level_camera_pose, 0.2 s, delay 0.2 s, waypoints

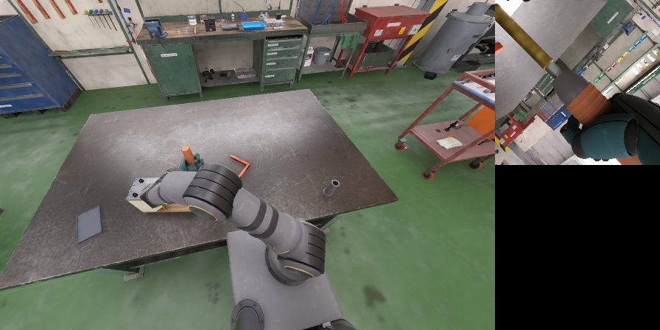R -164 505 403, 91 8 41, -42 6 91, 0, tips 30 55 86, 17 30 60, 5 29 59. Base. Camera 1549, 0 80 59, 100 0 0
R459626351591508541458506591000t500500500i500500500m500500500 B500500500

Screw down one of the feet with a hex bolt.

R459619351591508542458506591000t498503498i502508485m500510488
